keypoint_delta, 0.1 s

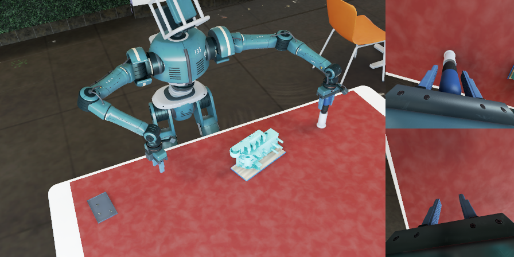R -250 1313 1196, 0 100 0, 62 0 -78, 44. L 592 1312 1566, -2 100 1, -88 -1 -47, 56. Base. Camera 1454, -5 67 74, 100 7 0

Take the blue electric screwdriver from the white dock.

R500500500500500500500500500 L500501499501500501501500501 B500500500
